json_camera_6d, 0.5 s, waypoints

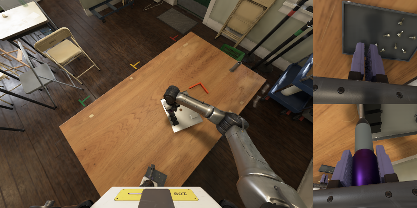R 107 42 724, 12 57 82, 92 -37 11, 36. L -44 509 696, 2 31 95, 91 39 -15, 7. Base. Head 0 69. Camera 883, 0 -36 -93
{"right": {"position": [0.107, 0.042, 0.724], "rotation": [-0.363, -0.739, 0.567, 0.924, -0.366, 0.114], "gripper": 0.036}, "left": {"position": [-0.044, 0.509, 0.696], "rotation": [0.413, -0.867, 0.278, 0.910, 0.386, -0.147], "gripper": 0.007}, "base": [0.000, 0.000, 0.000], "head": [0.002, 1.200]}

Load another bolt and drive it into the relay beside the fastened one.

{"right": {"position": [0.113, 0.044, 0.730], "rotation": [-0.362, -0.724, 0.587, 0.926, -0.349, 0.141], "gripper": 0.001}, "left": {"position": [-0.042, 0.509, 0.696], "rotation": [0.413, -0.867, 0.277, 0.911, 0.386, -0.148], "gripper": 0.009}, "base": [0.001, 0.000, -0.001], "head": [0.016, 1.200]}
